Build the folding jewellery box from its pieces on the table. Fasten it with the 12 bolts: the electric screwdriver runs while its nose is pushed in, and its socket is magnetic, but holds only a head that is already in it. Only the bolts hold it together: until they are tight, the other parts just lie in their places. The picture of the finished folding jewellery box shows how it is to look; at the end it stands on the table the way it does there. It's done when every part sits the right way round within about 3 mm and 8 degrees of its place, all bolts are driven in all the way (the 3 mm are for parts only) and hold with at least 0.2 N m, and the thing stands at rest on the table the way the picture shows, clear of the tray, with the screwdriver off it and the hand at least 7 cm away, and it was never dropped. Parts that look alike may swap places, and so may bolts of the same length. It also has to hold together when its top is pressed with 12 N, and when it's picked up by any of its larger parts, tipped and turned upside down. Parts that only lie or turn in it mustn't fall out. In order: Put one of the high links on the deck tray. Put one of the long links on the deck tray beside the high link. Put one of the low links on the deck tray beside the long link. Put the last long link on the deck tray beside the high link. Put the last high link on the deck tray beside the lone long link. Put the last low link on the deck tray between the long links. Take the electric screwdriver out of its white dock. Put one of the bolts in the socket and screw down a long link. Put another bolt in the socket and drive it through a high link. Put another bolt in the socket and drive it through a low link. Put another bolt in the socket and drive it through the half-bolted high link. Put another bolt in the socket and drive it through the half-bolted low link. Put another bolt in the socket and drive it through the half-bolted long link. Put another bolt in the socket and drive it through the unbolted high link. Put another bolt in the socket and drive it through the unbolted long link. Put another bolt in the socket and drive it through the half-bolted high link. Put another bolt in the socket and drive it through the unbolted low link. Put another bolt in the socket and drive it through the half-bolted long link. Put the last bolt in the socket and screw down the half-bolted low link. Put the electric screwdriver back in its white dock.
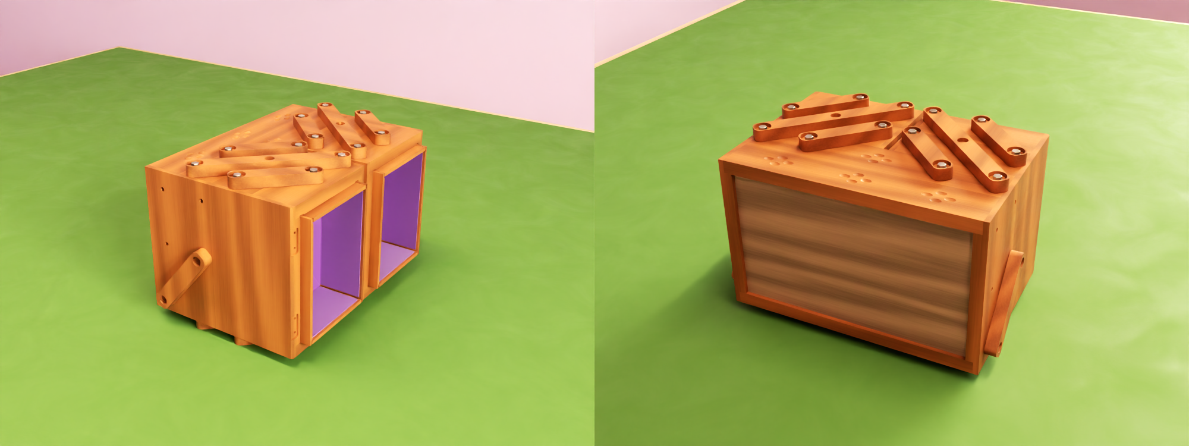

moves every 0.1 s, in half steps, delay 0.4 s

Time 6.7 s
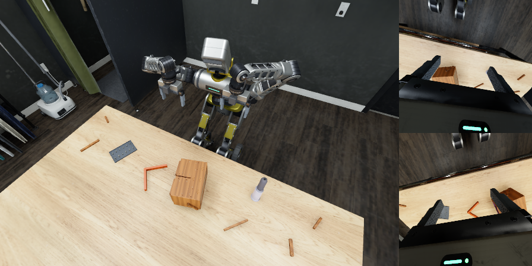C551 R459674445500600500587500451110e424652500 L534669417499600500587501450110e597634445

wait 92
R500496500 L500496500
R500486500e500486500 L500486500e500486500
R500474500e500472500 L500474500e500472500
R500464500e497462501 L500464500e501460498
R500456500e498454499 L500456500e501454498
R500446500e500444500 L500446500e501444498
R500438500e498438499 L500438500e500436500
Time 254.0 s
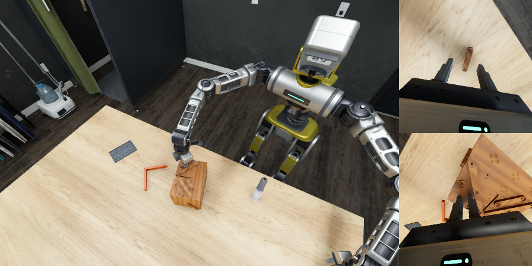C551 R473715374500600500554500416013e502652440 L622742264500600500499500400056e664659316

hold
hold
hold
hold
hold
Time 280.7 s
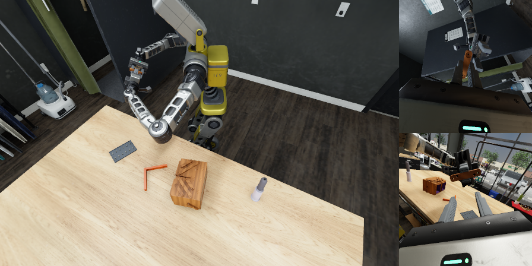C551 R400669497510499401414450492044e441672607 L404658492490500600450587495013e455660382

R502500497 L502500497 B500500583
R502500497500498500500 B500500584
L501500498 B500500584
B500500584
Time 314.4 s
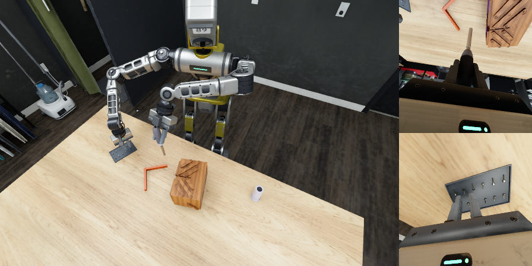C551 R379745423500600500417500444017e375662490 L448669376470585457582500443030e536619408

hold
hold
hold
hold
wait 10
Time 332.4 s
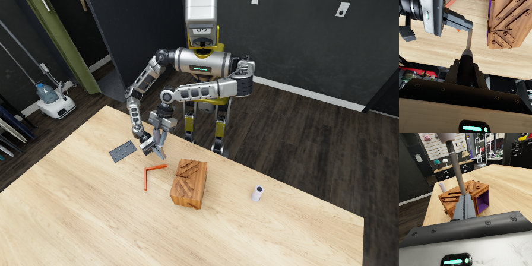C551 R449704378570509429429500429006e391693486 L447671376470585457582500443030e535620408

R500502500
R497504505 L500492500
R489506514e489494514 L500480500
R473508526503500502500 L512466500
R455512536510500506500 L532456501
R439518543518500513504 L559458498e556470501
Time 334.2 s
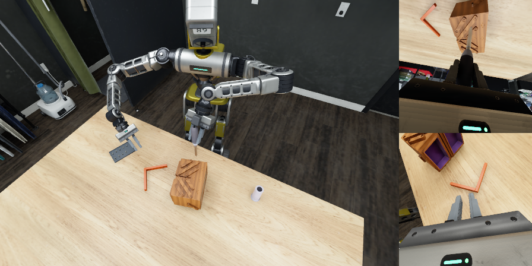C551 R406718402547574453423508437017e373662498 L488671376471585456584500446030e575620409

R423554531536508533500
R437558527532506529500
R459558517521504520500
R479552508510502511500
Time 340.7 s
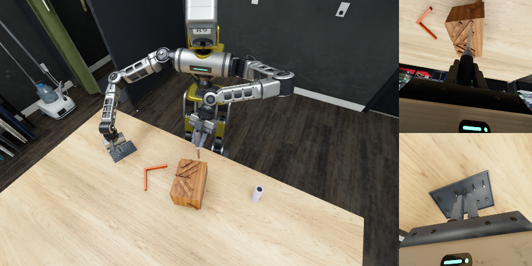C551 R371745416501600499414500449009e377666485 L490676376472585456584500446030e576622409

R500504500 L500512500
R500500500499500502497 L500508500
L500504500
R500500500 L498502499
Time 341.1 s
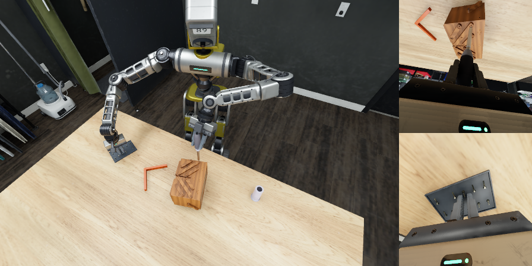C551 R370749417500600500414500450009e378668484 L489680376472585456584500446030e575623408

L498500496
R501500498 L498500496
R503500495 L498498496
R505498491 L498498496497502501500
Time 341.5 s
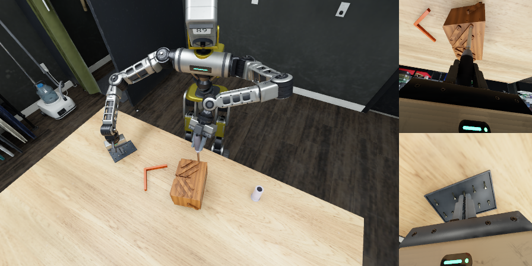C551 R370749417499600500414499450003e378668484 L489682375472585456584500446030e575624408

R506498490 L498500499
R502500492 L500502500
R500506496 L502504501
R500508500 L502502501
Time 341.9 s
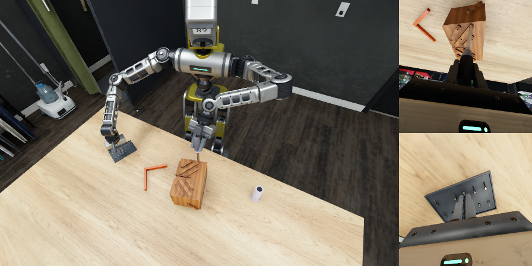C551 R371749416499600500414499450003e378668483 L489683375472586456584500446030e574624408

R502506501
L500500500
R502504501501500498495
hold
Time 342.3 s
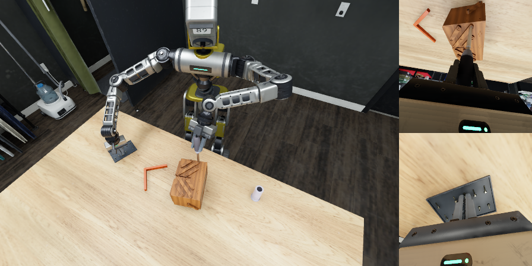C551 R371750414499600500413499450003e379669482 L489683375472585456584500446030e575625407

hold
hold
hold
hold
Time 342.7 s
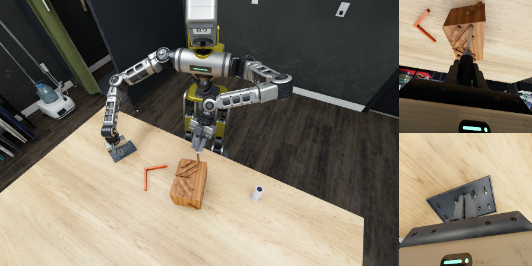C551 R371750414500600500413500450002e379669482 L489684375472585456584500446030e575625407

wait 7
R500496500 L500500500
R500484500 L500502500
R511464493495498497500 L500504500
R530448485489498491500 L500508500
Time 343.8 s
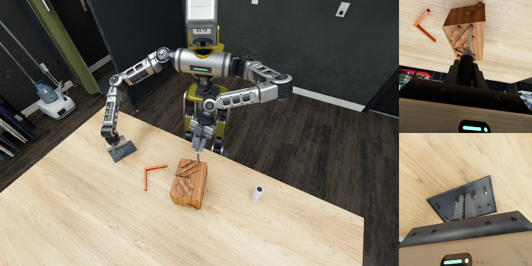C551 R372750414500600500413500450002e379669482 L489684375471585456584500446030e575625407

R553448474481496481500 L500512500
R575456461473492472500 L500516500
R587468457464492467500 L498516499
R590476456462492466500 L501514498
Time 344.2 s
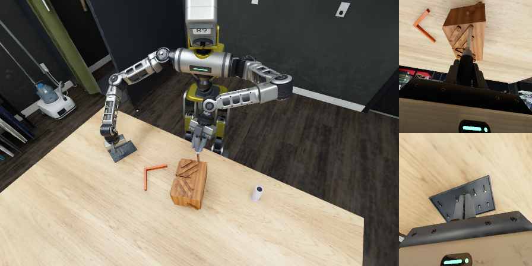C551 R373746414501600498414500449002e378667483 L489684375472585456584500446030e575625407

R592478453461492465500e500508516
R593478451460492466500
R590480452459492468500
R589482453460492466500 L499512497
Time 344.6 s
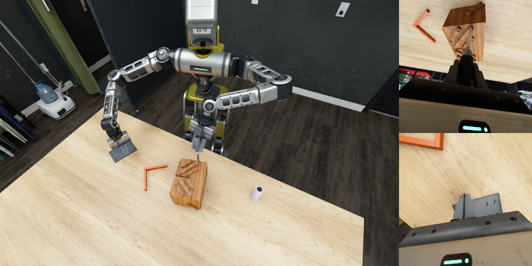C551 R388736407520596479417505445002e376666488 L489685375471585456584500446030e575626407

R589478453459494468500
R589476453459494468500
R589474453458494470500 L501512498
R586472454459496471500
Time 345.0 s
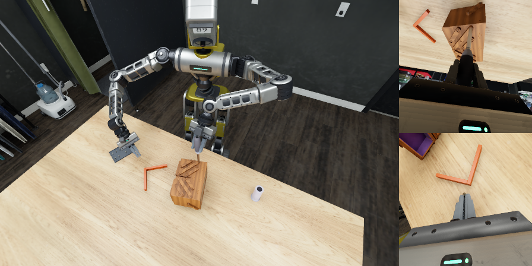C551 R408731397544578455422508438002e377669491 L489685375471585456584500446030e575625407

R584466457459498471500
R583460464459498471500 L501512498
R567456470467500478500
R546450479478500487500 L501514498
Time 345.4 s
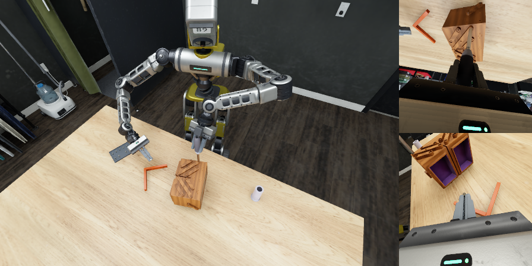C551 R428725387563547438427506431002e382681490 L489685375471585456584500446030e575625407

R527454486488500493500
R511466493
R503480499
R500492500
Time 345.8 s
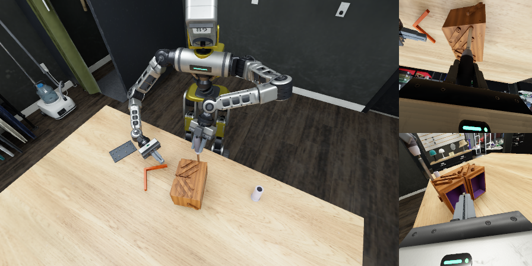C551 R445717379570514430429501430002e395697488 L489686375471585456584500446030e575626407

L499512497
hold
hold
L501512498
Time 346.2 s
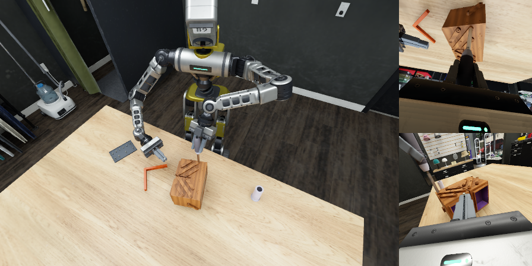C551 R448709378570508429429500430002e395697487 L489686375471585456584500446030e575626407

hold
L501514498
hold
hold
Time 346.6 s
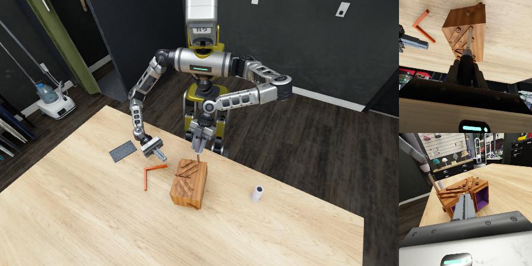C551 R448709378570509429429500430002e395697486 L489686375471585456584500446030e575626407

hold
hold
hold
L500514500
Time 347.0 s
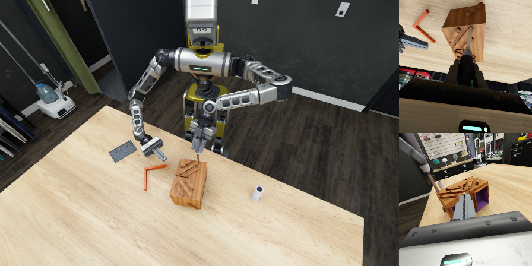C551 R448709378570509429429500430002e395697486 L489686375471585456584500446030e575626407

hold
hold
L501514498
hold
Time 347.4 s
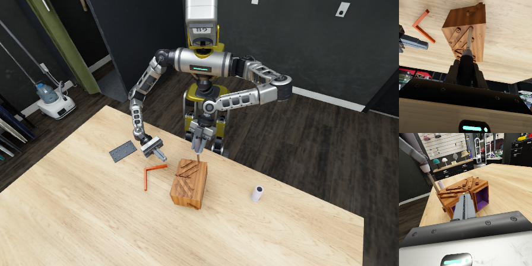C551 R448709378570509429429500430002e395697486 L489686375471585456584500446030e575626407

L501516498501500498500
L503514499
hold
hold
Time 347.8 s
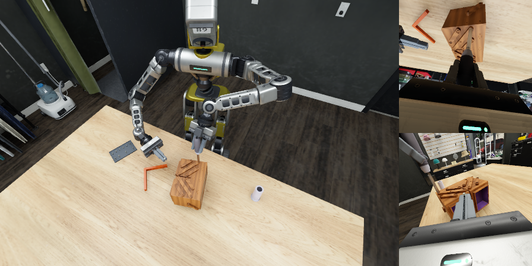C551 R448709378570509429429500430002e395697486 L489687375471585455584500446029e575626407

hold
L502516501
hold
hold
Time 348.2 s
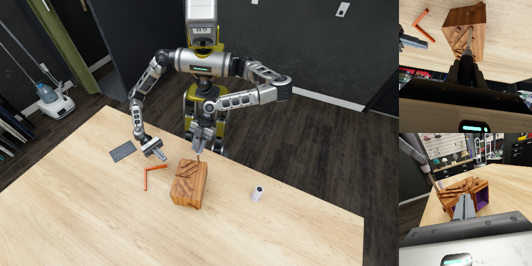C551 R448709378570509429429500430002e395697486 L489687375471584455584500446029e575626407

L503510499501498498500
L503500499503494499500
L503494499502494497500
L502496501
L502486501
L502474501
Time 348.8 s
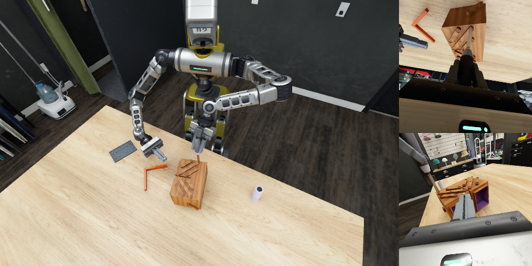C551 R448709378570509429429500430002e395697486 L489687375471584455585500447029e575626407

L489456503500500500500
L472444504
L450438502500502500500
L426442502500506500500
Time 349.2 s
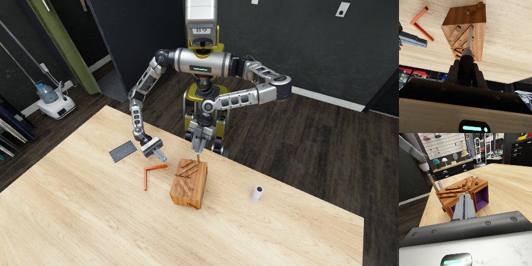C551 R448709377570509429429500430002e395697486 L489685375473585455586500449029e574625407

L412452503500506500500e418474500
L407464503500504500500
L405474503499504502500
L403486502499506502500
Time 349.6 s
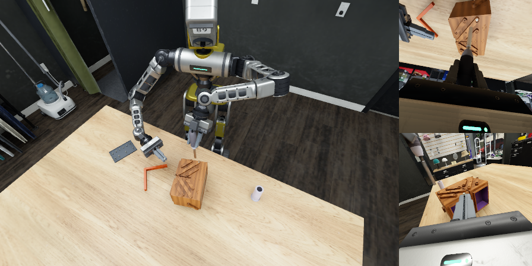C551 R448709377570509429429500430002e395697486 L483674375473585455586500448029e569620407

L415504502
L435522503499502502500
L462528501497502501500
L485526498
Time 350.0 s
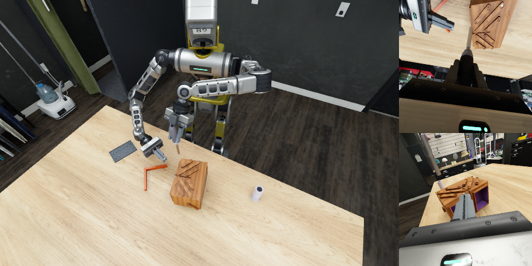C551 R448709377570509429429500430002e395697486 L463666375472586457584500445029e550616407

L498518499
hold
hold
L500498500
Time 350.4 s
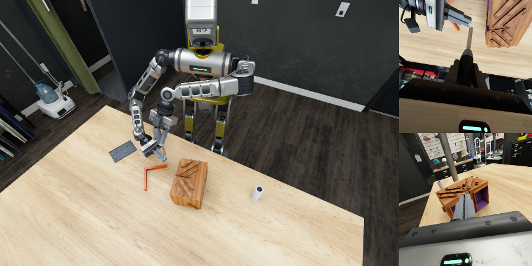C551 R448709377570509429429500430002e395697486 L448669376470585457582500443029e536619408

hold
hold
hold
hold
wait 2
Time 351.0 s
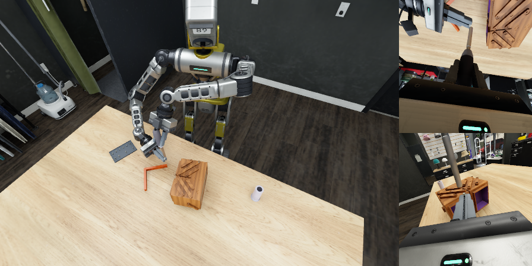C551 R448709377570509429429500430002e395697486 L448671376470585457582499443029e535621408

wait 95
R502496501
R502490501
R504484500
R506482501
R505484503
R502486501
R501488498
R501486498
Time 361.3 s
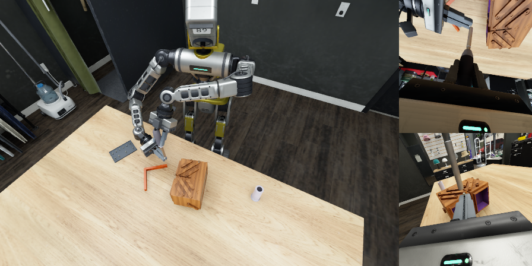C551 R449707377570509429429500430002e394696486 L448671376470585457582499443029e535621408

R501484498498498499500 L500502500502500501500
R501482498
R501486498
R500488500 L501508503
